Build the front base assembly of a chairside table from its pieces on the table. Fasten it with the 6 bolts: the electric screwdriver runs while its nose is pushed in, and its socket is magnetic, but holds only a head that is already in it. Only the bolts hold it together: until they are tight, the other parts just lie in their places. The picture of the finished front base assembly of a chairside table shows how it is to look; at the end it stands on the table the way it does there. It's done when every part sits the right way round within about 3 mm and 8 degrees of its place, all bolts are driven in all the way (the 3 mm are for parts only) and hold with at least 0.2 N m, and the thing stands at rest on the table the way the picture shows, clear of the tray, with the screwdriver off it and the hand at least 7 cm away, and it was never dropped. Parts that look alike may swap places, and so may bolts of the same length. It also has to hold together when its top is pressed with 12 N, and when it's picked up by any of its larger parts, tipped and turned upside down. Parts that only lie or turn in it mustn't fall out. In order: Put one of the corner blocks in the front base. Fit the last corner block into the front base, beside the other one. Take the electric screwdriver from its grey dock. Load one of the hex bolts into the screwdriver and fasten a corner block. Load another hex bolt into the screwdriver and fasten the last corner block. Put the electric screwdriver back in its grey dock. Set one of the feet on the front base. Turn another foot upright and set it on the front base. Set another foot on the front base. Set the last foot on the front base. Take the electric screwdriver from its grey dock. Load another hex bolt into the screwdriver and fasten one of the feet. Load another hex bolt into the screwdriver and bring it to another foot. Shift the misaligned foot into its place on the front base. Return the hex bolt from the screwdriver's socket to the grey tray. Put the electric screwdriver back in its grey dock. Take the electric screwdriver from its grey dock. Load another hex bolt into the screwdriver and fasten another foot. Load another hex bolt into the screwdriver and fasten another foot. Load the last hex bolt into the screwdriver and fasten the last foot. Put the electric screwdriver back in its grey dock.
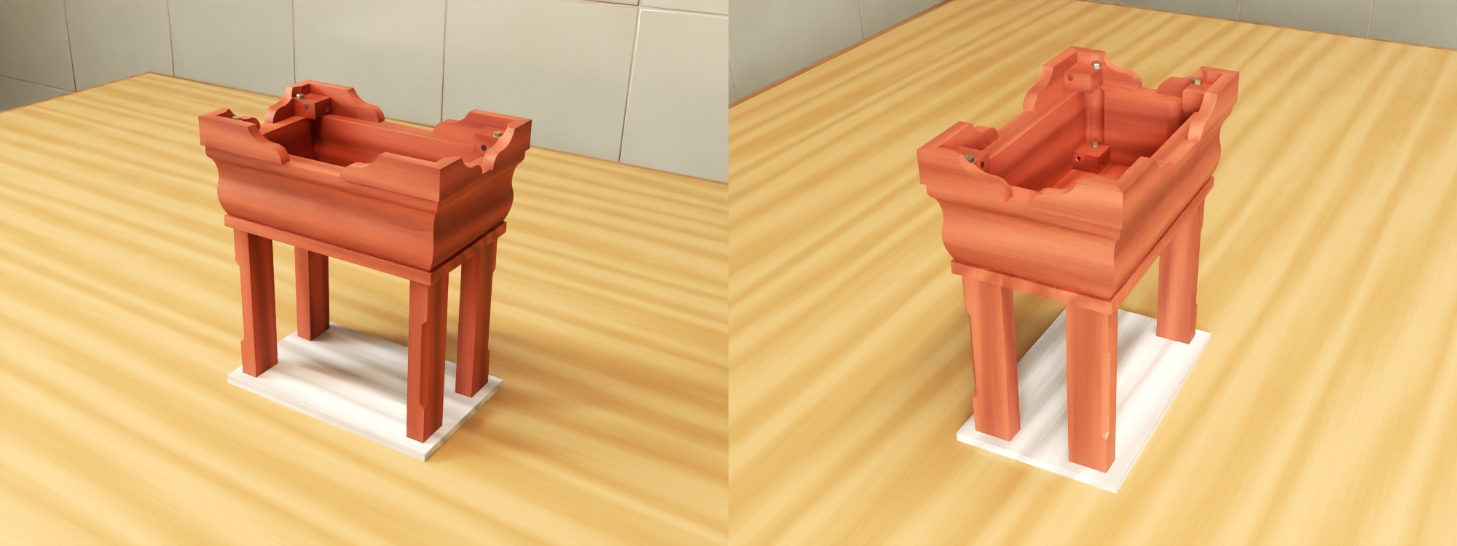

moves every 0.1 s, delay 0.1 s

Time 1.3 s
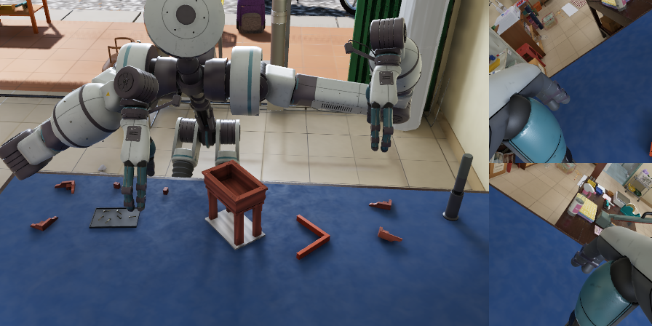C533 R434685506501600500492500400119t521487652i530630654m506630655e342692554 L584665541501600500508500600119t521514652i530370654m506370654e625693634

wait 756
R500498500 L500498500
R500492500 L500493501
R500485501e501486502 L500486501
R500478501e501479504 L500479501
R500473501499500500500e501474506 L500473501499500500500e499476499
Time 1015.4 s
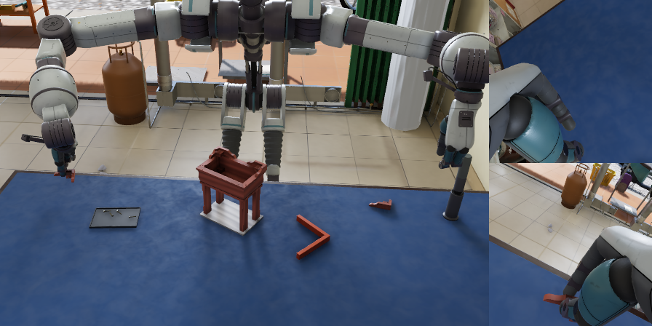C533 R349738606475597500509502600000t521545653i525569655m509556578e336649676 L628679530501592540506460592008t522462653i523422655m509445593e663646637

R544485486486523519500e505497480
R540489487486524518500 Le501496501
R538490487486524517500
R536490488485525516500
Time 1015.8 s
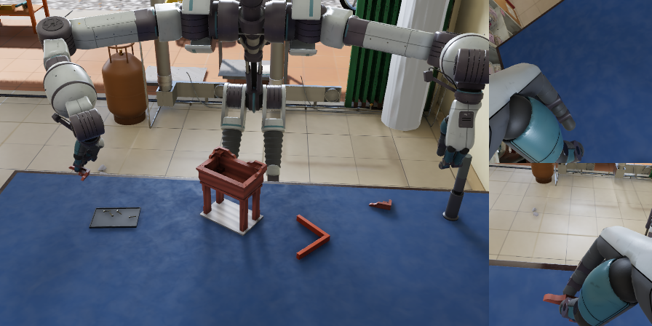C533 R365731600449586495536527589000t521546653i525569655m509556578e339647668 L629679530501592540506460592008t522462653i523422655m509445593e663645637

R535492489484525515500
R533492489484526514500
R532492488484526513500
R531493489483526513500
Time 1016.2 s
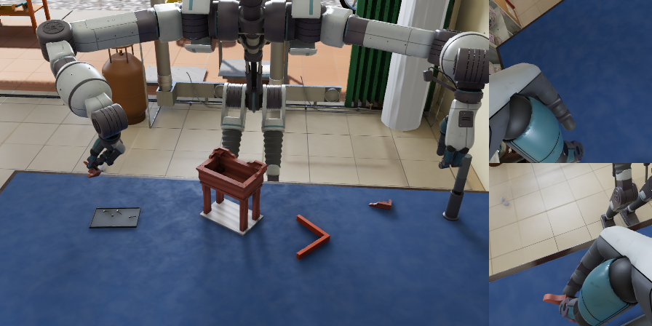C533 R378727596430571500555554563000t521546653i525569655m509556578e342648660 L629679530501592540506460592008t522462653i523422655m509445593e663645637

R531492489483526512500t503511497
R530492489483526510500
R529491489482526509500e508497484
R528491489481526508500
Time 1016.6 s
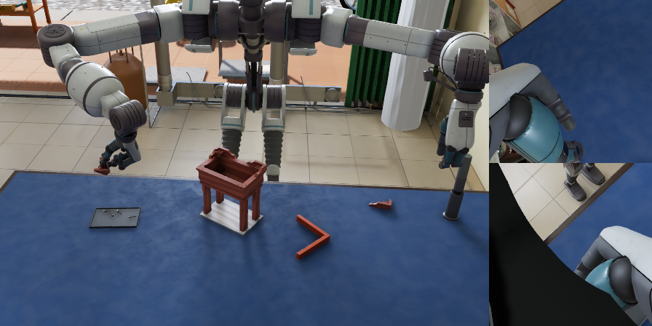C533 R390723591421560513561575526000t522546653i525569655m509556578e345648652 L629679530501592540506460592008t522462653i523422655m509445593e663645637

R527490489481527507500
R527491490482527506500
R526490490482527506500
R526490489481527505500e506496488
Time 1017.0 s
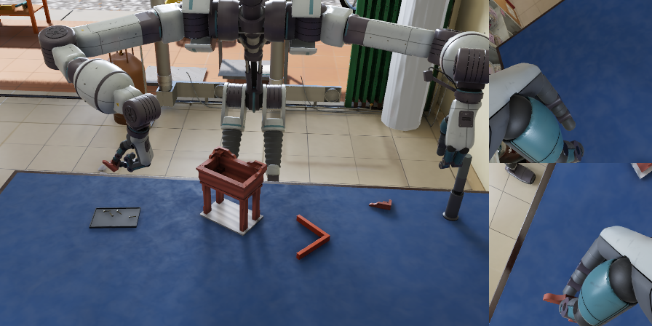C533 R401719588422556528554583483000t522546653i525569655m509556578e348648646 L629679530501592540506460592008t522462653i523422655m509445593e663645637

R525491489480527504500
R525490489480527502500
R525489490480526501500
R525489490480526500500
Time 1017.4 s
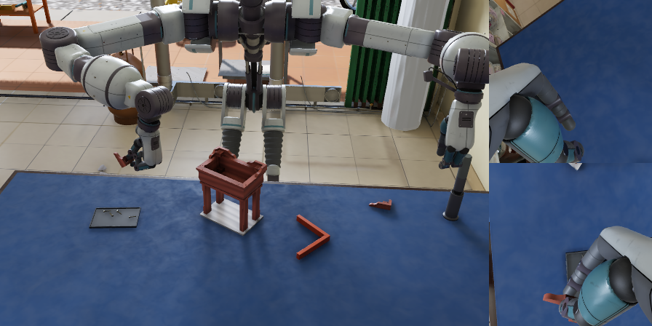C533 R412715583433562541535575444000t522546653i525569655m509556578e350647642 L629679530501592540506460592008t522462653i523422655m509445593e663645637

R525489491480527499500e505496492 L500500500
R526489490480527498500
R526489491480526498500t502511497
R526489492480526497500
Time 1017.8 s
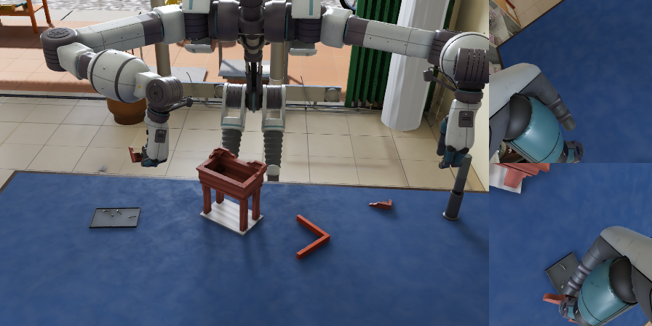C533 R424711579450575544509555417000t522546653i525569655m509556578e353646638 L629679530501592540506460592008t522462653i523422655m509445593e663646637

R526489493479526495500
R528488492479525494500
R529488491479525494500e510501487
R531487489479525493500
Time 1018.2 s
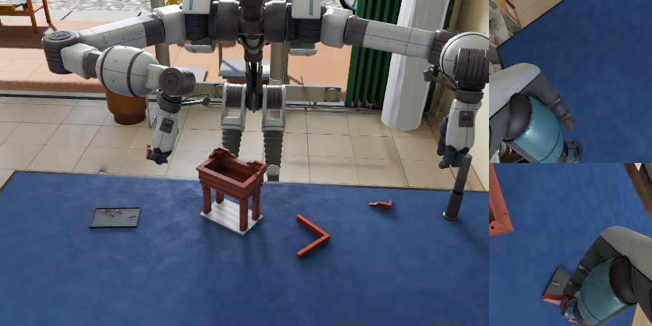C533 R435707576471589535479529407000t522546653i525569655m509556578e355647634 L628679530501592540506460592008t522462653i523422655m509445593e663645637

R533486490479524491500
R534486491479524490500e515494481
R535485491480523490500e518483478
R538485489480522489500e523473474
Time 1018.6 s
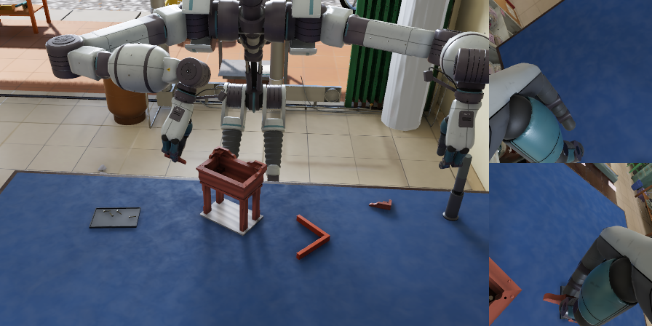C533 R450701570491599513449507414000t522546653i525569655m509556578e362645627 L629679530501592540506460592008t522462653i523422655m509445593e663645637

R540491490482520489500e527470472
R536499490485516491500e528472473 Le500504499
R528505491490511494500e524485478
R515515496495505497500
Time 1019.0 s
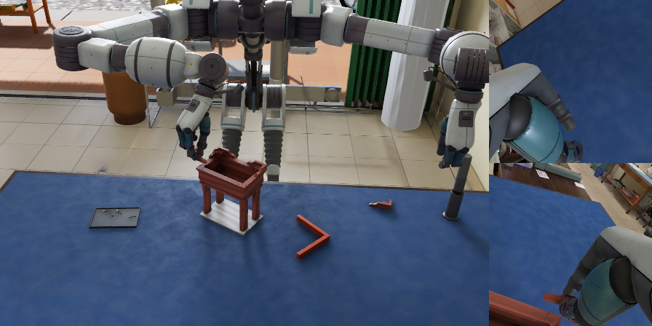C533 R465699565505599490429497430000t522546653i525569655m509556578e372635616 L629679530501592539506461592008t522462653i523422655m509445593e663645637

R505515498
R499513501500500499500
hold
hold
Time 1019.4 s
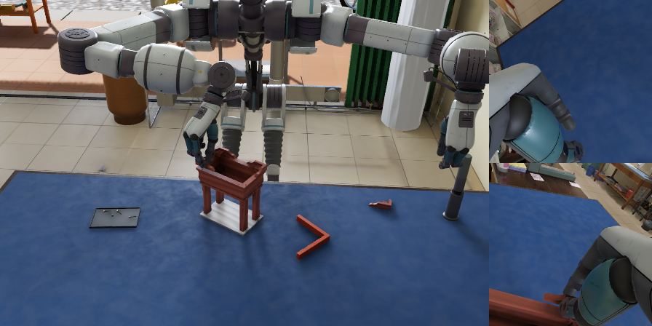C533 R468704564507599487427497432000t522546653i525569655m509556578e373638615 L628679530501592540506460592008t522462653i523422655m509445593e663645637

hold
hold
hold
hold
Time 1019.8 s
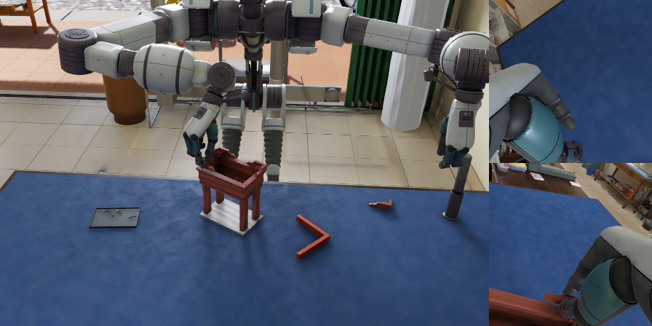C533 R468704564507599487427497432000t522546653i525569655m509556578e373638615 L629679530501592540506460592008t522462653i523422655m509445593e663645637

hold
hold
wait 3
Rt501511496
hold
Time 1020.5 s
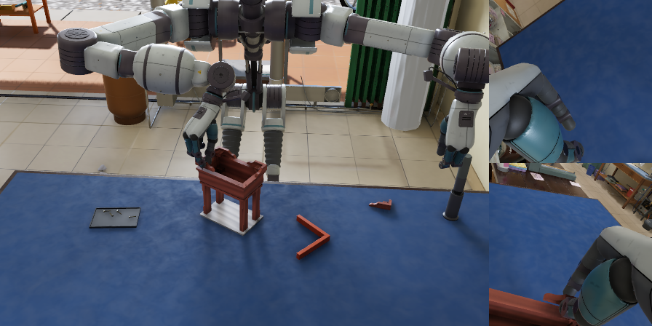C533 R468704564507599487427497432000t522546653i525569655m509556578e373638615 L629679530501592540506460592008t522462653i523422655m509445593e663645637

hold
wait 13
Rt502511497
hold
hold
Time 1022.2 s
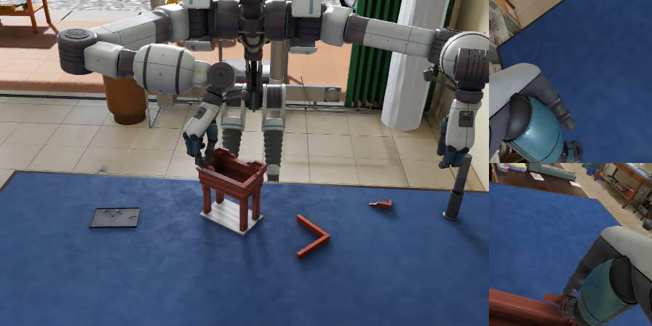C533 R468704564507599487427497432000t522546653i525569655m509556578e373638615 L629679530501592540506460592008t522462653i523422655m509445593e663645637

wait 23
Ri501489497
hold
hold
Ri502489496
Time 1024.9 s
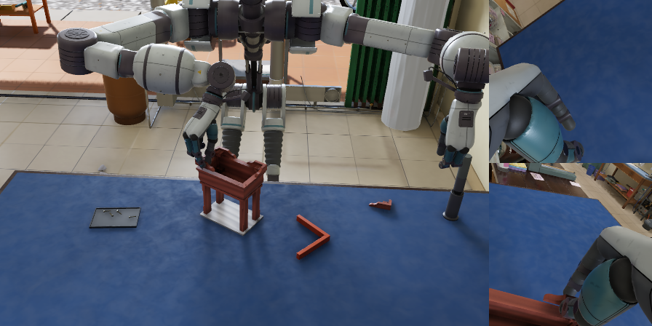C533 R468704564507599487427497432000t522546653i524568655m509556578e373638615 L629679530501592540506460592008t522462653i523422655m509445593e663645637

hold
hold
hold
hold
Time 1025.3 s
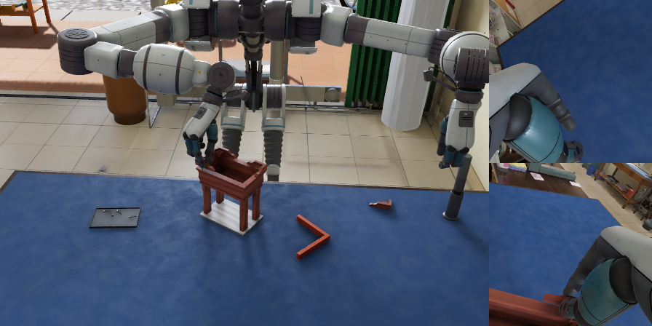C533 R468704564507599487427497432000t522546653i525568655m509556578e373638615 L629679530501592540506460592008t522462653i523422655m509445593e663645637

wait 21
R500501501
R500503501500501501500
R499505501500501502500
R500505501
R500505501500500501500
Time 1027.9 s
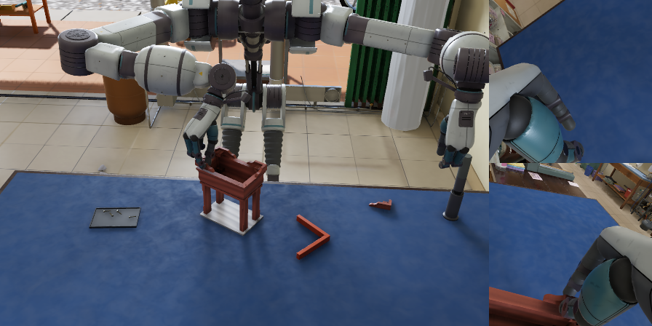C533 R468705565506599487427495432000t522546653i525568655m509556578e374639614 L629679530501592540506460592008t522462653i523422655m509445593e663645637

R499505501499500501500e502498498
R499504501
R500502501
R500500500
